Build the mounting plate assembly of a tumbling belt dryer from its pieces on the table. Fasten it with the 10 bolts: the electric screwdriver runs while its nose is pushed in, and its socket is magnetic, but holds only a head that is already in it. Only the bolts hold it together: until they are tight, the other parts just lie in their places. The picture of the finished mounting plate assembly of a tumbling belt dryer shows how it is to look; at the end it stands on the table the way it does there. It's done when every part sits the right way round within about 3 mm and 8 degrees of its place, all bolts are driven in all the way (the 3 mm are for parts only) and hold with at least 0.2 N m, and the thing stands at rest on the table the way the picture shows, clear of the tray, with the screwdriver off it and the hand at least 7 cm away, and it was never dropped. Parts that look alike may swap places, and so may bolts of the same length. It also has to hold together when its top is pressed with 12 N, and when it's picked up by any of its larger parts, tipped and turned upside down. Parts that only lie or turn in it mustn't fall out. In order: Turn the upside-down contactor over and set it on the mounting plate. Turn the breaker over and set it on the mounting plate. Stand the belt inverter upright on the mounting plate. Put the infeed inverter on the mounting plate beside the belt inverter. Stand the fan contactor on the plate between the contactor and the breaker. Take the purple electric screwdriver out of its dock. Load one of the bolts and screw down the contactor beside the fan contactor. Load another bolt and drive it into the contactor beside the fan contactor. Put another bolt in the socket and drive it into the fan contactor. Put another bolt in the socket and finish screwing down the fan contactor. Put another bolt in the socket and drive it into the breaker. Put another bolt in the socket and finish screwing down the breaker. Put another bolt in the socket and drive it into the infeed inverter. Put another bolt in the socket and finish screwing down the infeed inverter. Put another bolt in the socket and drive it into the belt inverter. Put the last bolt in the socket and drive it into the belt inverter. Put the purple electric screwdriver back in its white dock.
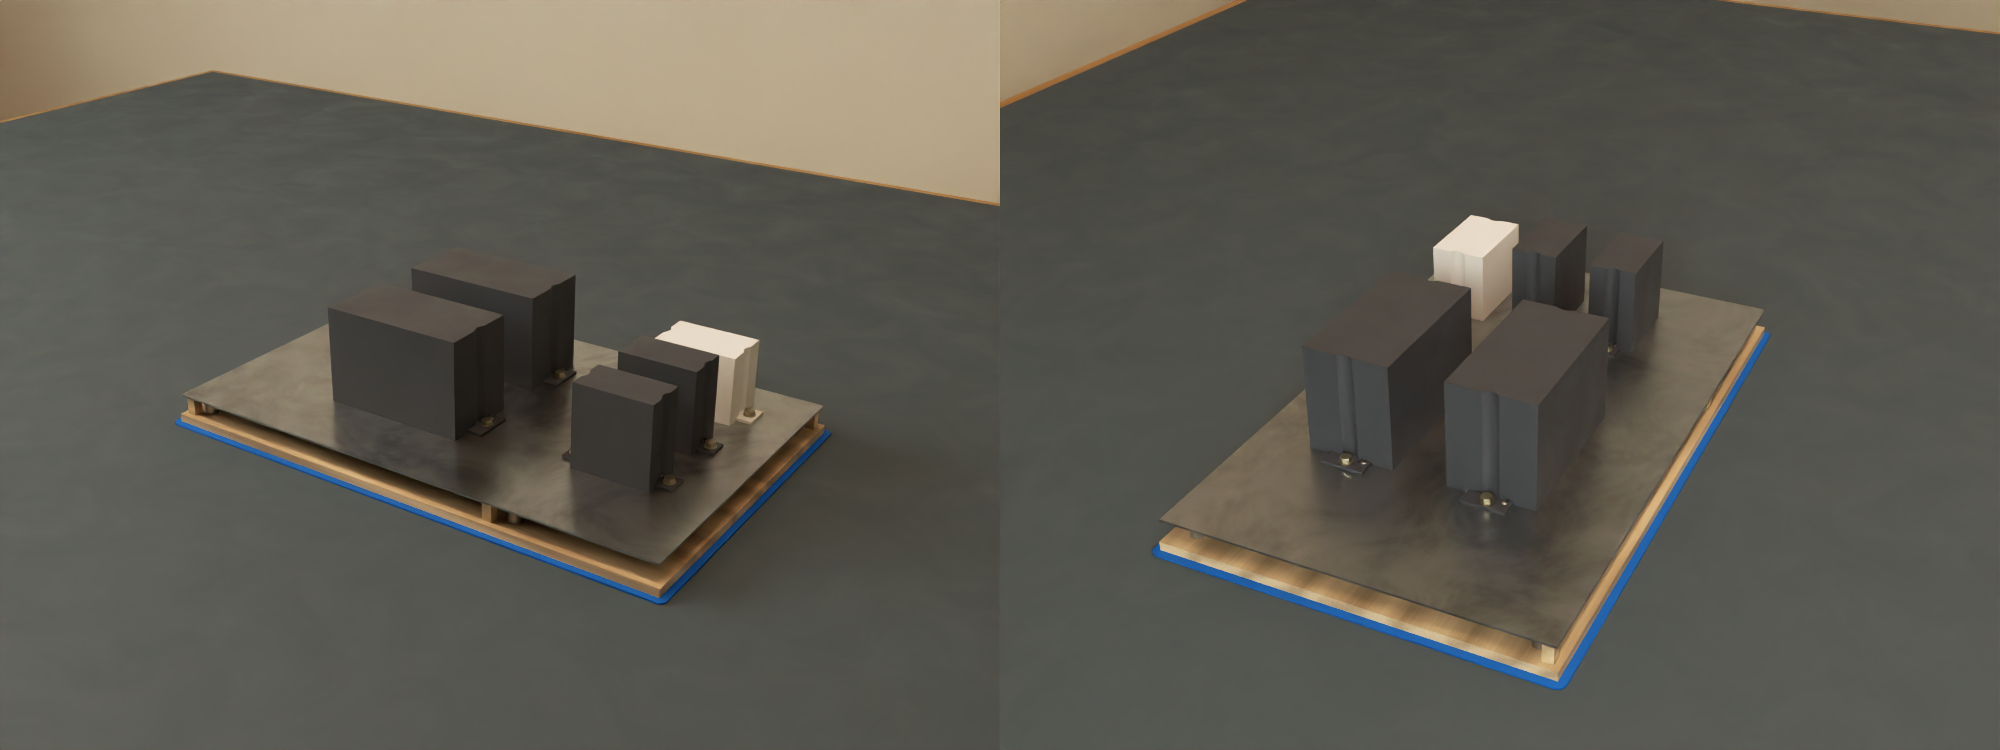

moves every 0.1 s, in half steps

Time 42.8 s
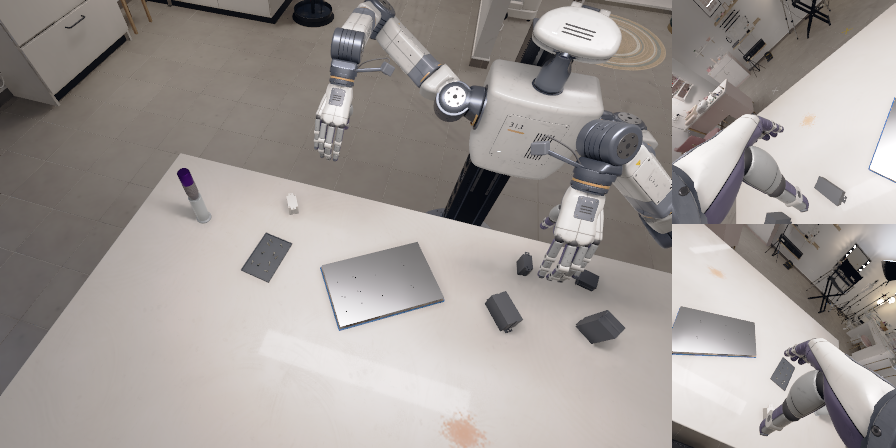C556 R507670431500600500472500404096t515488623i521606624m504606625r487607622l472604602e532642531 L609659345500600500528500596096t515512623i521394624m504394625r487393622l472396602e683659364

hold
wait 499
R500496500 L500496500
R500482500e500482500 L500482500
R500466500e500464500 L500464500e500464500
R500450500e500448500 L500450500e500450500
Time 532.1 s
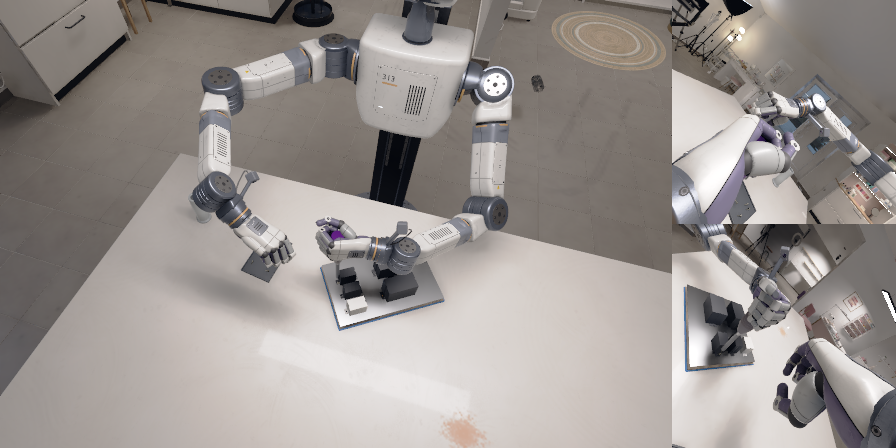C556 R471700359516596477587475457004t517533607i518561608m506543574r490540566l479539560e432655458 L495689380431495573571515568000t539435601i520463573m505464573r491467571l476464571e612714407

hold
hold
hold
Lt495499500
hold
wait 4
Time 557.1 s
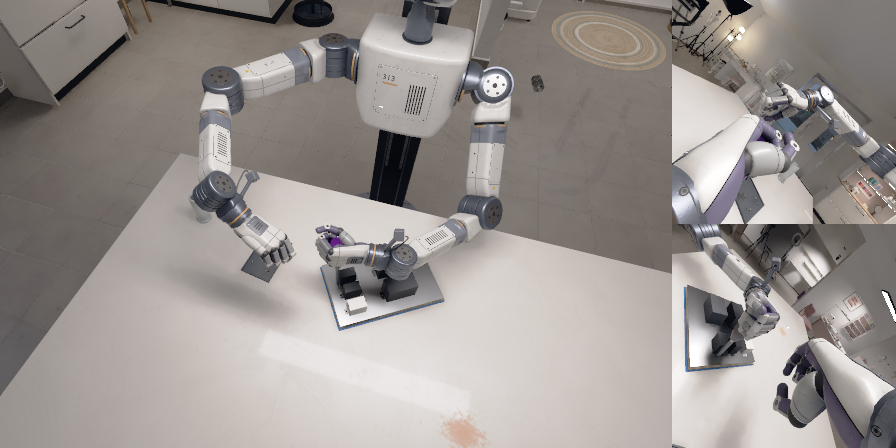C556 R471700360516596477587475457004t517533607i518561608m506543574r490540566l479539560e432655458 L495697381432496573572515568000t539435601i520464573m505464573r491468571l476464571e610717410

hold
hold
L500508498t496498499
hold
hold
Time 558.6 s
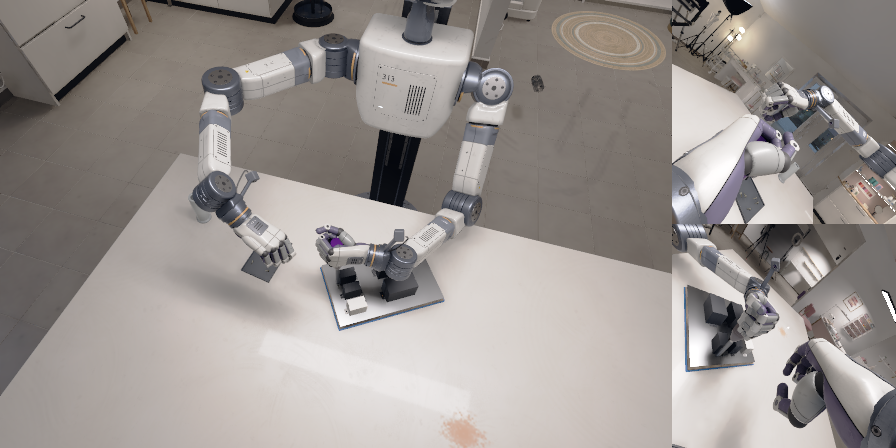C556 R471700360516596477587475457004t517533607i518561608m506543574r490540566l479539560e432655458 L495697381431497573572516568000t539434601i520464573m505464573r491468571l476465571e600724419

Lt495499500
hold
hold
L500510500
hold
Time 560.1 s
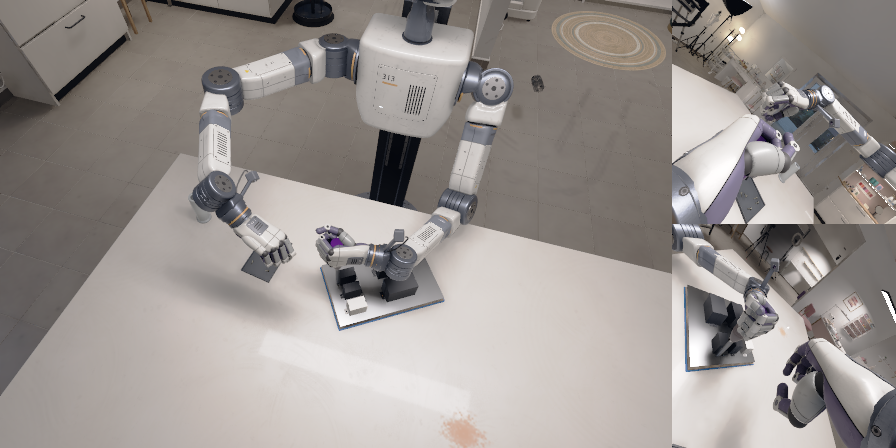C556 R471700360516596477587475457004t517533607i518561608m506543574r490540566l479539560e432655458 L495698381431496573571516568000t538435601i520464573m505464573r491468571l476465571e598726421

L500510500
Lt496498500
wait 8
Le486508516
hold
L500508498
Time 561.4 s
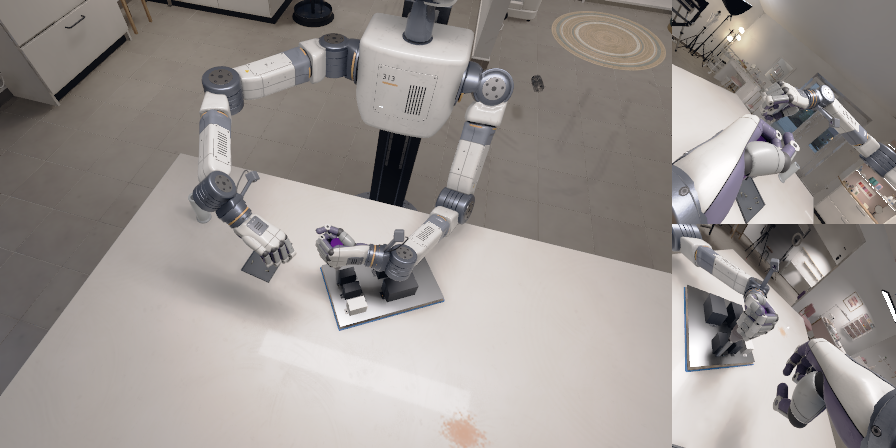C556 R471700360516596477587475457004t517533607i518561608m506543574r490540566l479539560e432655458 L495698381431497573572516568000t539435601i520464573m505464573r491468571l476465571e596726423

Ll503496474
hold
L500510500
L500510500
hold
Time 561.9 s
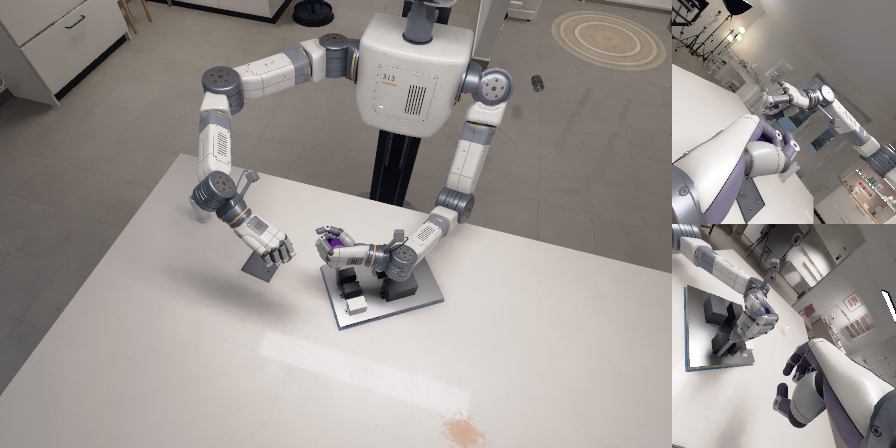C556 R471700360516596477587475457004t517533607i518561608m506543574r490540566l479539560e432655458 L495698381432497573572516568000t539435601i520464573m505464573r491468571l476465571e596726423

hold
Ll502497474
hold
Lt496497499
hold
hold
hold
hold
Li500494479
hold
hold
hold
hold
hold
Lt495498499i501494479
hold
hold
hold
Lt496498500
hold
hold
hold
hold
hold
hold
hold
hold
Lr498491476
hold
hold
hold
Lt496498500
Lr499491476
hold
hold
hold
hold
hold
Lr500490476
hold
hold
hold
Lt495498499
hold
hold
Lr499491476
hold
hold
hold
hold
Lt496498500
hold
hold
Ll502497475
hold
hold
hold
hold
hold
Lr498491476
hold
hold
hold
hold
Lr499490476
hold
hold
hold
hold
hold
hold
Lr499490476
hold
hold
Ll503496474
hold
Lr500490476
hold
hold
Ll502497474
hold
hold
Lr499491476
hold
hold
hold
hold
hold
hold
hold
Lr499491476
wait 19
Lr498491476
hold
hold
hold
hold
Lr499490476
hold
hold
hold
hold
hold
hold
Lr499490476
hold
hold
hold
hold
L500508500
L500504500e508500498
L500498498r500490476
L498492498e514494490
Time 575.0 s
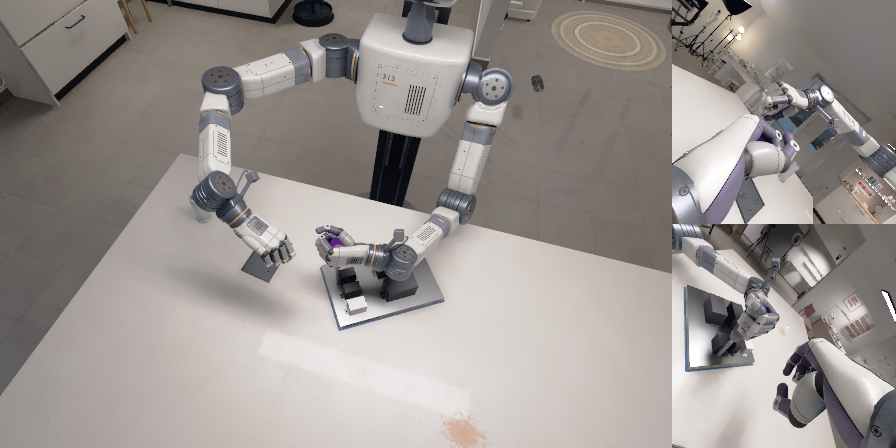C556 R471700360516596477587475457004t517533607i518561608m506543574r490540566l479539560e432655458 L495697381432496573572516568000t539435601i520464573m505464573r491468571l476465571e597725422

L498490498
L498484500t496497499e514492486
L498482500
L496486498e510488484
L498496490r499490476
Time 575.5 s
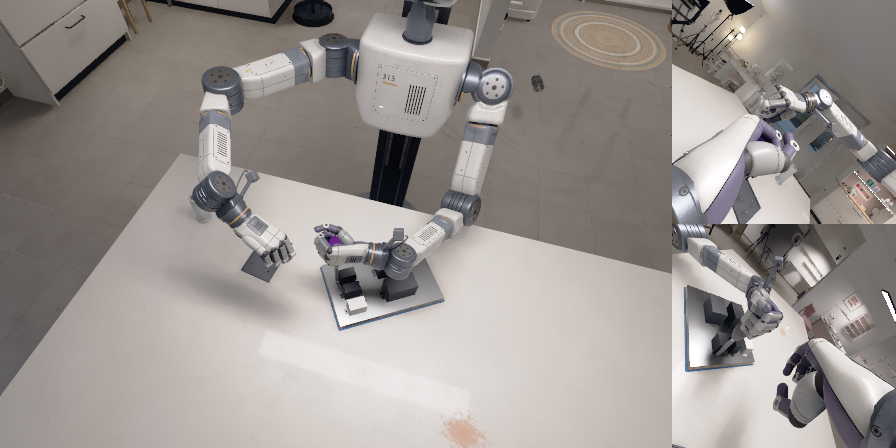C556 R471700360516596477587475457004t517533607i518561608m506543574r490540566l479539560e432655458 L494695380432495573572515568000t539434601i520464573m505464573r491468571l476465571e599724419

L502500480
L506502478
L510500482r499490475
L514498488t495498500r499490476
L516500496
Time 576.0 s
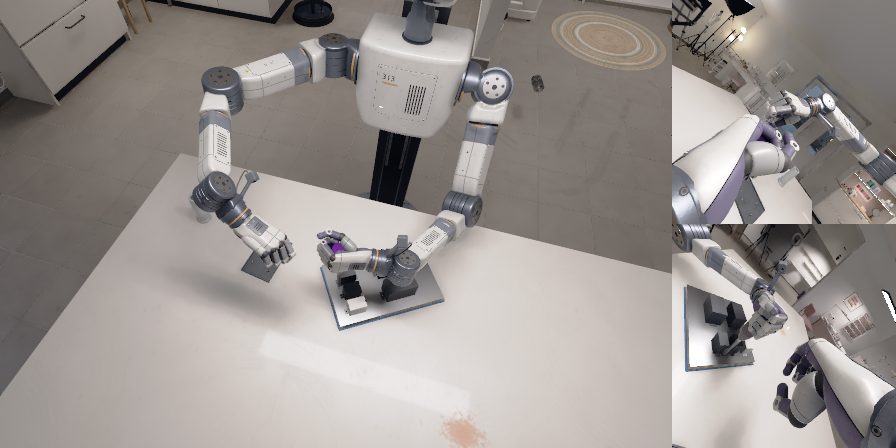C556 R471700359516596477587475457004t517533607i518561608m506543574r490540566l479539560e432655458 L496695376431495573571515569000t539434601i520464573m505464573r491468571l476465571e599722417

L514502500i501494479
L512504504
L510502504
L506500502
hold
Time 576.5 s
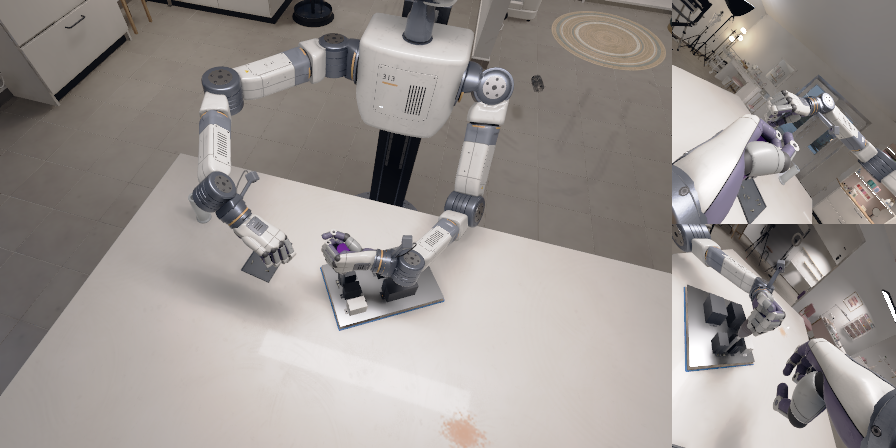C556 R471700359516596477587475457004t517533607i518561608m506543574r490540566l479539560e432655458 L498696376431495573571515569000t538435601i520464573m505464573r491468571l476465571e602723417

hold
hold
hold
hold
hold
hold
Lt496498499
hold
hold
Lt496499500
hold
hold
hold
hold
hold
Lr498490476
hold
hold
Lr499490476
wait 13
Lr500490476
hold
hold
hold
Lr499490476
hold
hold
hold
Lm501495478
Lt496499501
hold
hold
hold
hold
Lt495498499m500495478
hold
hold
hold
hold
hold
hold
hold
hold
hold
hold
Lr498490476
hold
hold
Li500494479r499490476
hold
hold
hold
Li501494479
hold
Lt496498500
L500500500
L500502498
L498504498
L496502498
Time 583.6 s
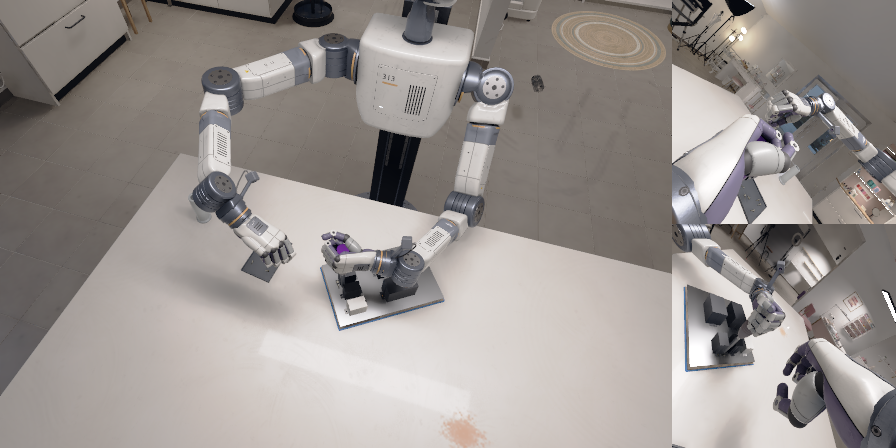C556 R471700359516596477587475457004t517533607i518561608m506543574r490540566l479539560e432655458 L498696376431495573571515569000t538435602i520464573m505464573r491468571l476465571e601723417

L496502498
L496502498
L496500500t496498499r500490476
L494498500
L492498500498500498500
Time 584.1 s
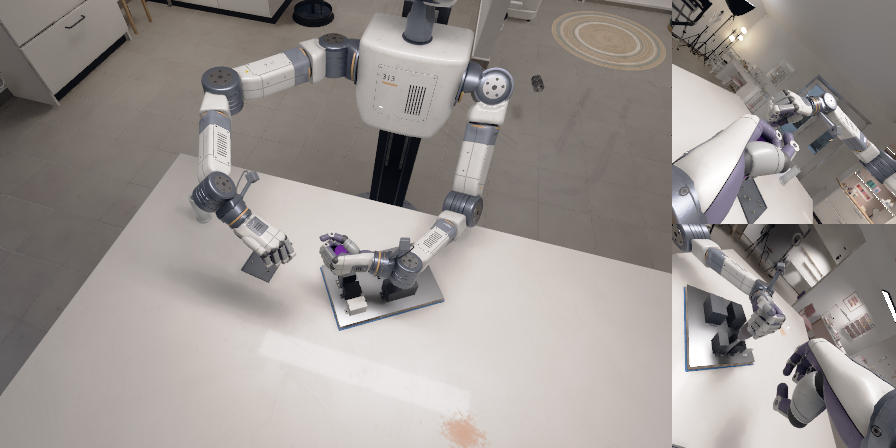C556 R471700359516596477587475457004t517533607i518561608m506543574r490540566l479539560e432655458 L497697375431494573571514569000t538435601i520464573m505464573r491468571l476465571e600722417

L492498500
L494498502r499490476
L494498502
L494498504
L494498506
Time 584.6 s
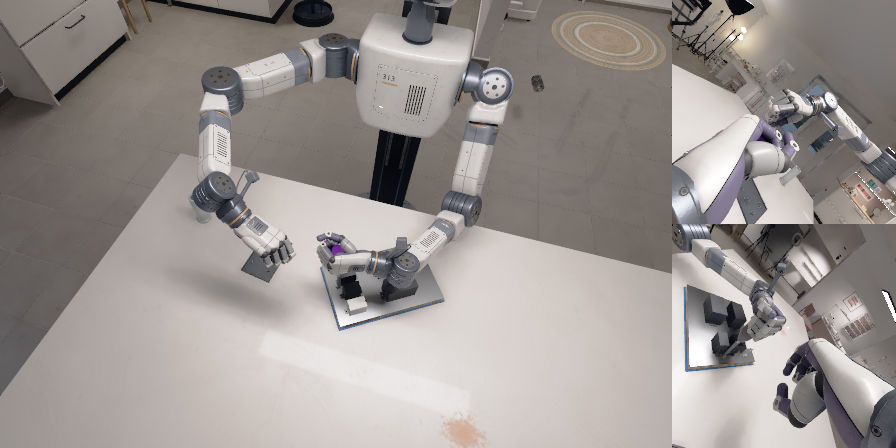C556 R471700359516596477587475457004t517533607i518561608m506543574r490540566l479539560e432655458 L495697375431495573571514568000t538435601i520464573m505464573r491468571l476465571e599722417

L496498506
L496498504
L496498504t496499500
L496498504
hold
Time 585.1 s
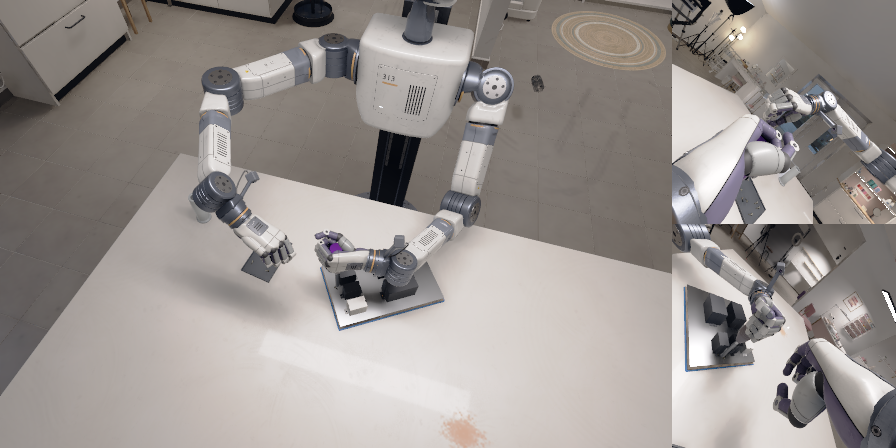C556 R471700359516596477587475457004t517533607i518561608m506543574r490540566l479539560e432655458 L494696377431495573571514568000t538435601i520464573m505464573r491468571l476465571e598722417

hold
hold
hold
hold
hold
hold
Ll503496474
Li501494479
hold
hold
hold
Ll502496474
hold
Lr498490476
hold
hold
Lr499490476
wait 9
Lt496498500
hold
hold
hold
hold
Lr500490476
Ll501496475
hold
hold
Lr499490476
hold
Ll502496474
Lt496498499
hold
hold
hold
hold
Ll503496474
hold
hold
hold
hold
Ll502496474
Lt496499500
hold
hold
hold
hold
hold
hold
Lr498490476
hold
hold
Lr499490476
hold
hold
hold
hold
hold
hold
hold
Lt496499501
Li500494479
hold
hold
hold
hold
Lt495498499i501494479
Lr500490476
hold
hold
hold
Lt496498500r499490476
hold
hold
hold
hold
Lt496498499
Ll501496474
hold
hold
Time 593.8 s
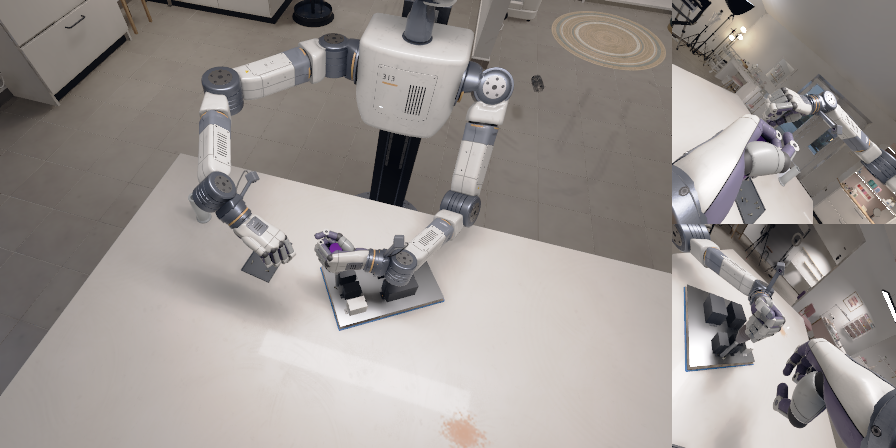C556 R471700359516596477587475457004t517533607i518561608m506543574r490540566l479539560e432655458 L494697377431495573571514568000t538435601i520464573m505464573r491468571l476465571e598722417

hold
hold
Ll502496474
hold
hold
hold
hold
Ll503496474
hold
hold
hold
hold
Lr498490476l502496474
Lt496499500
hold
Lr499490476
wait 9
Li501494479
hold
hold
hold
Lr500490476
Lm501495478
hold
hold
Lr499490476
hold
L502500500m500495478
L504500498
L504500496
L504500496
L504498496t496498500
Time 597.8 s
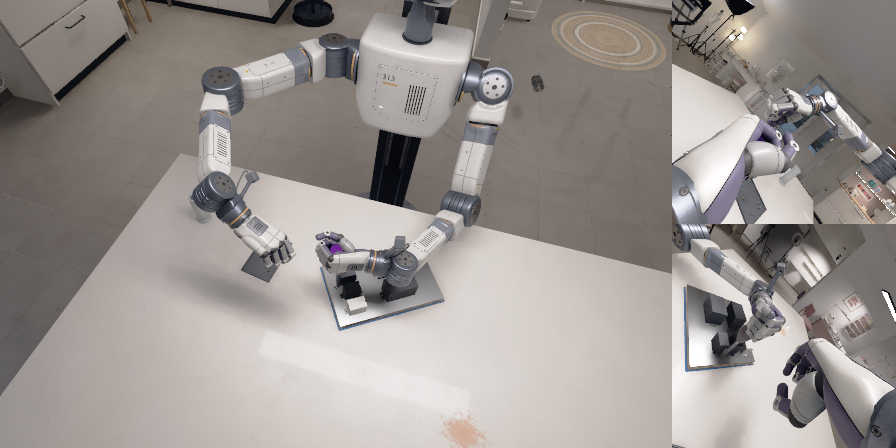C556 R471700359516596477587475457004t517533607i518561608m506543574r490540566l479539560e432655458 L495697376431495573571514568000t538435601i520464573m505464573r491468571l476465571e599722417

L504498496
L502498496
L500500496
L498500496
L498500496
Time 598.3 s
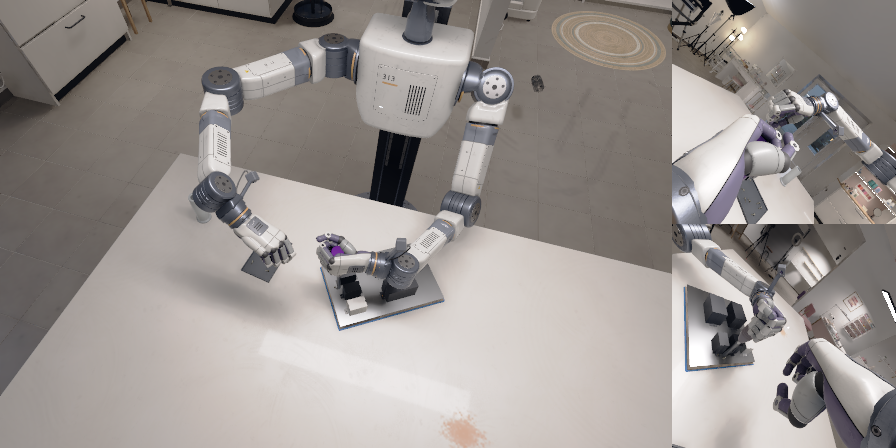C556 R471700359516596477587475457004t517533607i518561608m506543574r490540566l479539560e432655458 L495697375431495573571514569000t538435601i520464573m505464573r491468571l476465571e598722417

L498498496
L500498496
hold
Lr498490476
hold
hold
Lr499490476
hold
hold
Ll501496474
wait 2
